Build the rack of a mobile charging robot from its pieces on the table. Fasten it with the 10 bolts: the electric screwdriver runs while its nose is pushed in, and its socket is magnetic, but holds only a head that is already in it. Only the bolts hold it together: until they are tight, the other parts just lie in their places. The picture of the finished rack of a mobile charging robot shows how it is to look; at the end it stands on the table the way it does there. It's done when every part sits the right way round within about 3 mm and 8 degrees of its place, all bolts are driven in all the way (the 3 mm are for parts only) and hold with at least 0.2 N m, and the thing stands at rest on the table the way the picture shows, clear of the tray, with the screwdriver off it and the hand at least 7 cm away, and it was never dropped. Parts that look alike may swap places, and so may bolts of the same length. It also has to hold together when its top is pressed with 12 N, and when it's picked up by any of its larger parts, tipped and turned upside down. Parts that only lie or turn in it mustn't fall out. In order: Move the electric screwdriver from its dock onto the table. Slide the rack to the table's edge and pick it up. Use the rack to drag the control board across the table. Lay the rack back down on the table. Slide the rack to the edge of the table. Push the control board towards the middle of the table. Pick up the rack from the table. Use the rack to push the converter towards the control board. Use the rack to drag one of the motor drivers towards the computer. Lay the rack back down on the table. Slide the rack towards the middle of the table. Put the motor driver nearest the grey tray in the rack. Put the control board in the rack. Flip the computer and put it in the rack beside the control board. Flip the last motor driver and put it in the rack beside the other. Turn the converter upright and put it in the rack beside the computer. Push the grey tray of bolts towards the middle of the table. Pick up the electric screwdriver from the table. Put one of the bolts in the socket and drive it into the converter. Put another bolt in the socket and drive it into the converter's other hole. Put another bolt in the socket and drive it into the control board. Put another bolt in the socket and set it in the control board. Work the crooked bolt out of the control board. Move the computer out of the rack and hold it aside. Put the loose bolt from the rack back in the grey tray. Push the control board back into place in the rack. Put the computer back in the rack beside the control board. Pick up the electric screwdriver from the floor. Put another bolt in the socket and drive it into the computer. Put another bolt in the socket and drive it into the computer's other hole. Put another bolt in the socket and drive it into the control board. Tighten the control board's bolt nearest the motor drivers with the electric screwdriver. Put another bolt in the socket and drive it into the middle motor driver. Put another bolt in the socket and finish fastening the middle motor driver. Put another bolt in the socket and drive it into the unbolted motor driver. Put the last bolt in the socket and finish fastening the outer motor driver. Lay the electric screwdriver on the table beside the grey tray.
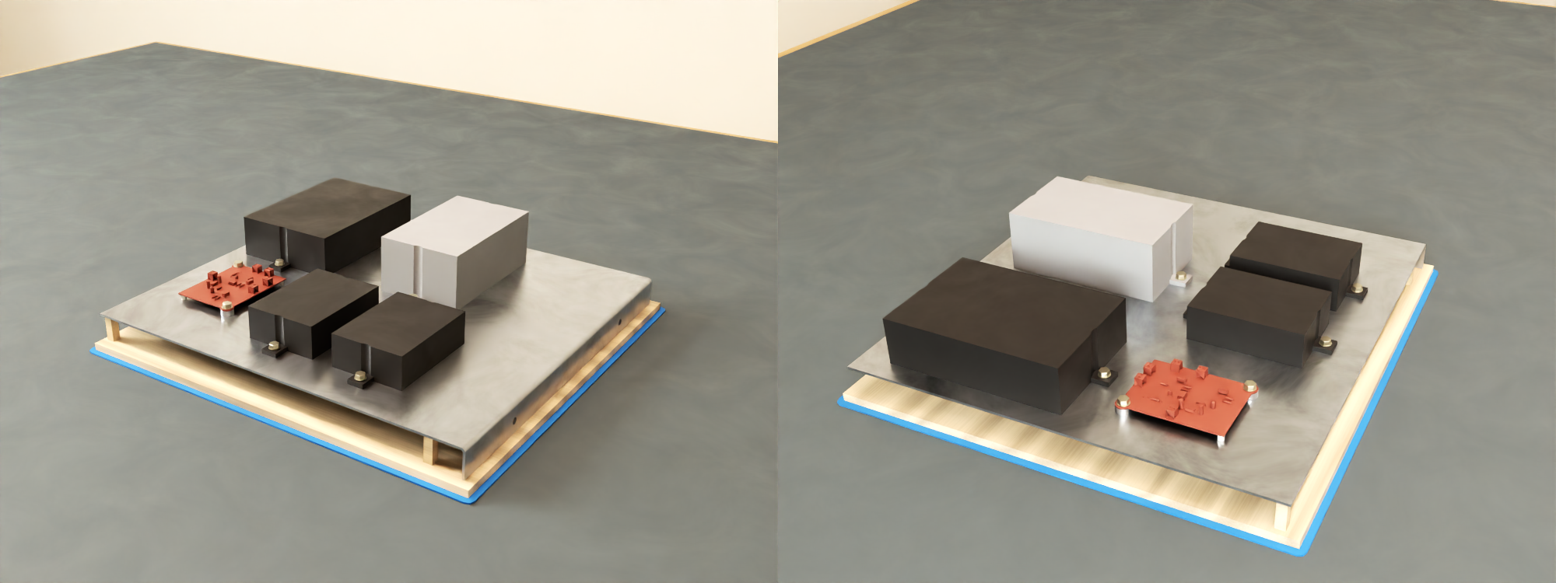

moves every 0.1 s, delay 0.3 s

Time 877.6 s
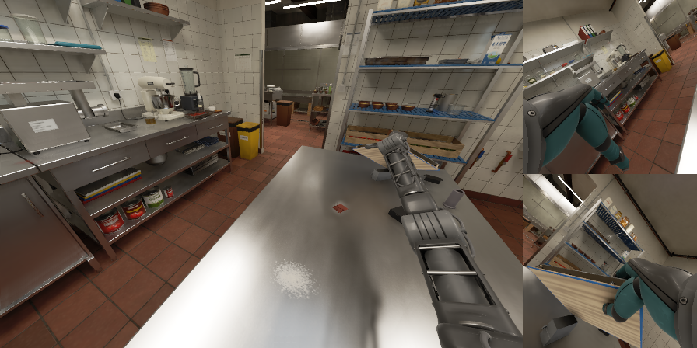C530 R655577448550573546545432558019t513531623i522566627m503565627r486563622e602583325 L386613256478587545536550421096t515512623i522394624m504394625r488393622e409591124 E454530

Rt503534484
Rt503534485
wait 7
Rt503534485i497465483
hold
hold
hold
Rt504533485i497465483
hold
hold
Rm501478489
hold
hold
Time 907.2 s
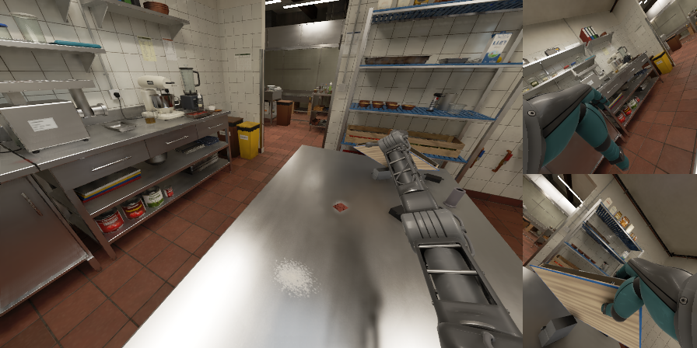C531 R662577446551573545546432557019t515530623i521565626m506563626r487561622e607584324 L389601259479587545535550421096t515512623i522394624m504394625r488393622e409591129 E454530

Re505469496 L498477499e503478500
Re507464495 L499477500e503478500
Re509459493 L499478500e503478500
Re510454492 L499479500e504480500
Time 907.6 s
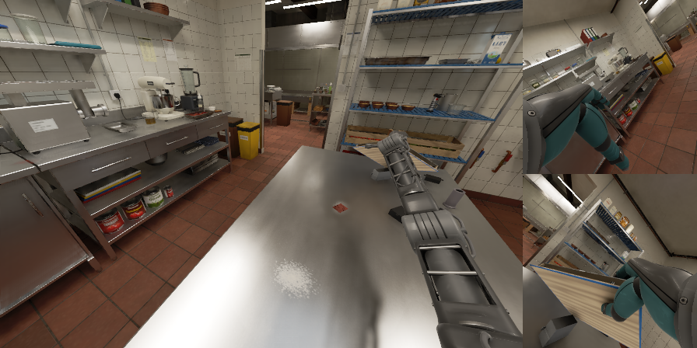C530 R655576448550573547545432558019t515530623i521565626m506563626r487561622e603583324 L386592256478587545536550421096t515512623i522394624m504394625r488393622e407582126 E454530

R495505498e511449491 L499480499e503482500
Re512446490 L499483500e503484500
Re512443490 L499486500
Re512441489 L499489500e502491501
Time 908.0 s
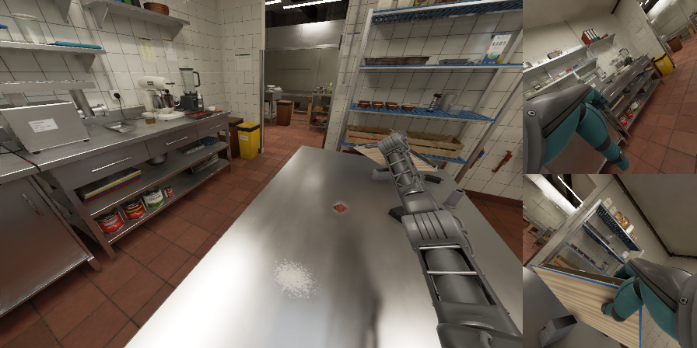C530 R655576448550573547545432558019t515530623i521565626m506563626r487561622e603583324 L386583256478587545536550421096t515512623i522394624m504394625r488393622e407573126 E454530

R495504498e513440489 L499493500
Re513440489
Rt505533486e513440489
Re513440489
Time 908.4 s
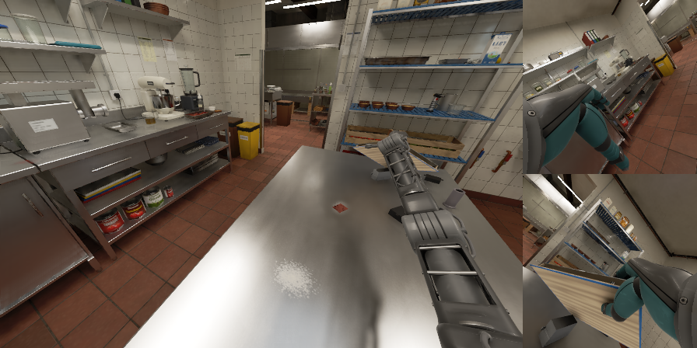C530 R655576448550573547545432558019t515530623i521565626m506563626r487561622e603583324 L386577256478587545536550421096t515512623i522394624m504394625r488393622e407568126 E454530

Re513440489
Re513440489
Rt504533486e513440489
Rr502493498e513440489
Re513440489
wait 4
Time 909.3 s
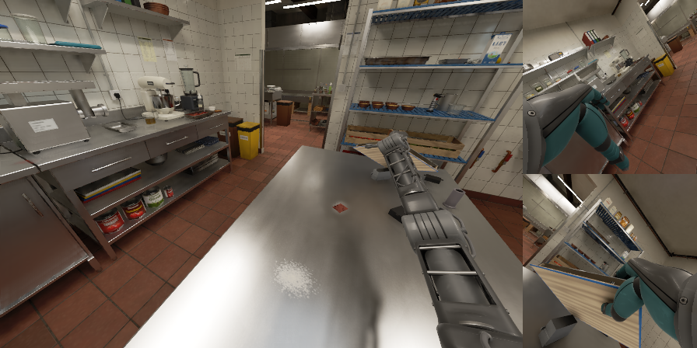C530 R655576447550573546545432558019t515530623i521565626m506563626r488561622e603583324 L386577256478587545536550421096t515512623i522394624m504394625r488393622e407567126 E454530

hold
hold
hold
Ri498464482
Rt505533486
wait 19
Rr500492497
hold
hold
Rm499479490
hold
hold
Rm501481492
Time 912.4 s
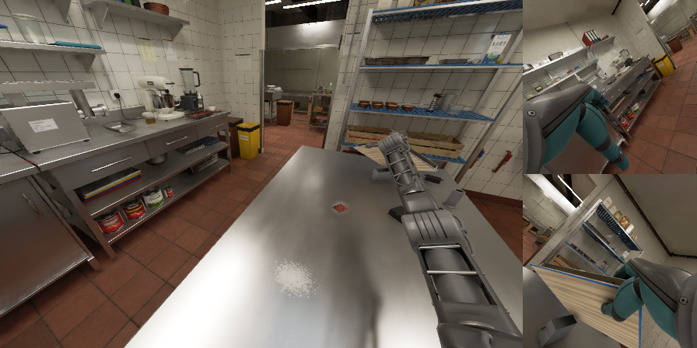C530 R655576447550573546545432558019t515530623i521565626m506563626r487561622e602583325 L386577256478587545536550421096t515512623i522394624m504394625r488393622e407567126 E454530

Rt504533486
Rm502482492
Ri498463481
hold
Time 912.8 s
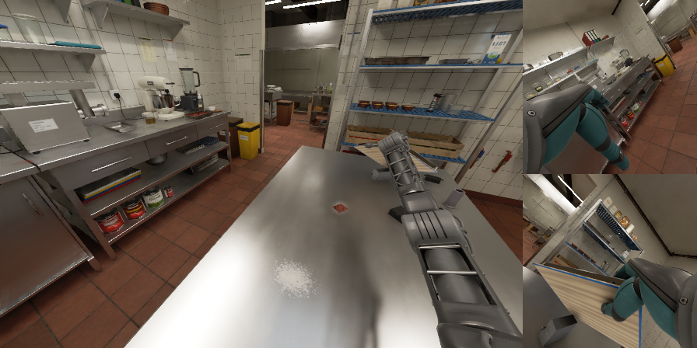C530 R655576447550573546545433558019t515530623i521565626m502563626r487560622e602583325 L386577256478587545536550421096t515512623i522394624m504394625r488393622e407567126 E454530

hold
hold
hold
Rm502481491
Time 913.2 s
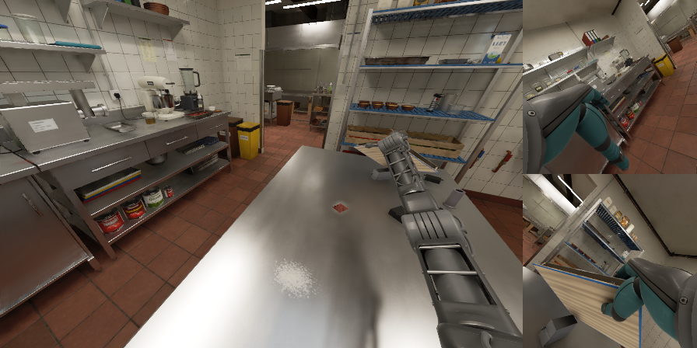C530 R655576447550573546545432558019t515530623i521565626m503563626r487561622e602583325 L386577256478587545536550421096t515512623i522394624m504394625r488393622e407567126 E454530

Rt504533486
hold
hold
hold
hold
hold
hold
Rt503533486
hold
hold
hold
Rr501493498
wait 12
R491505497495498508500
R484503496494498509500
R479502494i498463481
R476501493494498509500 L498499499
R478501492494498509500
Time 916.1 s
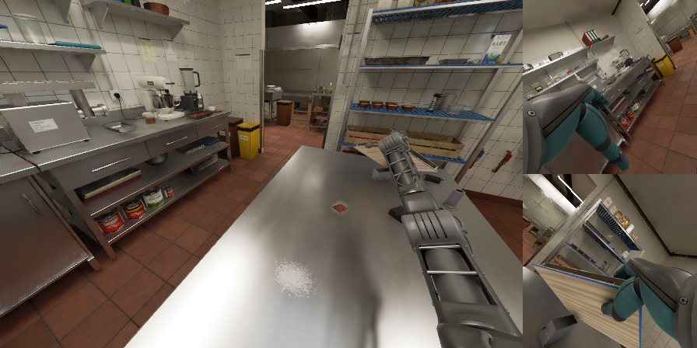C530 R655576447550574546545433559019t515530623i521565626m503563626r487561622e603583324 L386577256478587545536550421096t515512623i522394624m504394625r488393622e407567126 E454530

R479499493494499509500
R480500493494499509500
R479500493494498509500
R480501493494498508500t502533486
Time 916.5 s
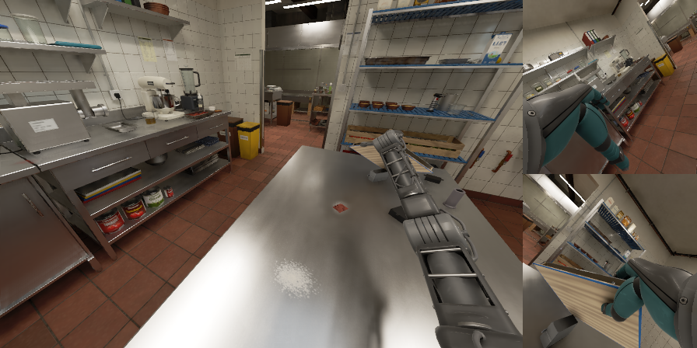C530 R648575446548575545546435560019t515530623i521565626m503563626r487560622e605585323 L386576256478587545536550421096t515512623i522394624m504394625r488393622e408567126 E454530

R480501493494499508500
R484502494
hold
hold
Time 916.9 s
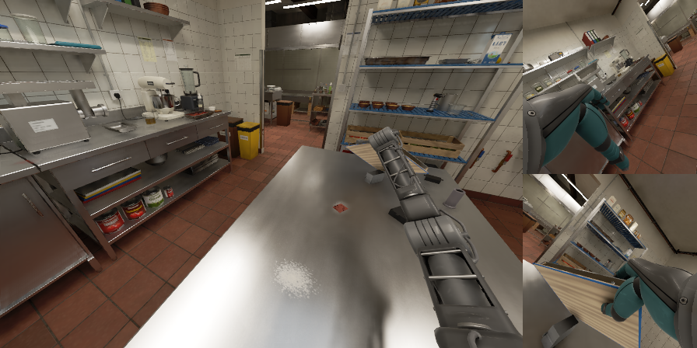C530 R641573444546577544548437561019t515530623i521565626m503563626r487560622e605587323 L386576256478587545536550421096t515512623i522394624m504394625r488393622e408567126 E454530

hold
hold
hold
hold
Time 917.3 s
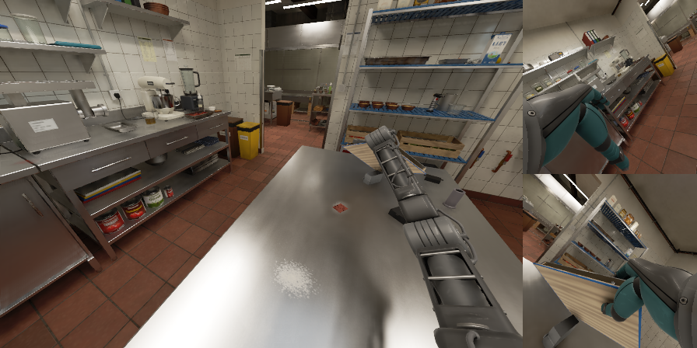C530 R638573443546578543548438562019t515530623i521565626m503563626r487560622e605587323 L386576256478587545536550421096t515512623i522394624m504394625r488393622e407567126 E454530

hold
hold
Rm502480490
hold
hold
hold
hold
hold
Rt501533486
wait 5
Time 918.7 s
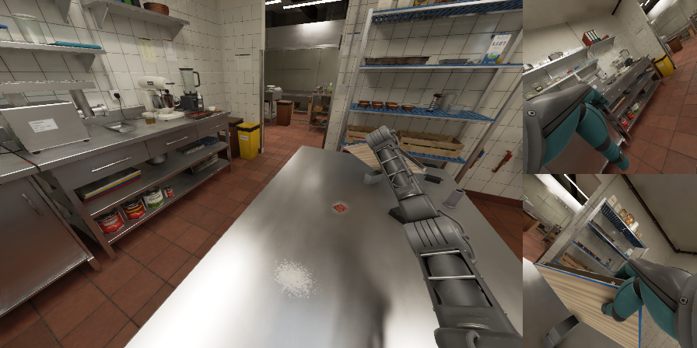C530 R638573443546578543548438562019t515530623i521565626m502563626r487561622e605587323 L386576256478587545536550421096t515512623i522394624m504394625r488393622e407567126 E454530

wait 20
Rt501533486
hold
hold
hold
hold
hold
hold
hold
Rm503479490
hold
hold
Rm498479490
hold
hold
hold
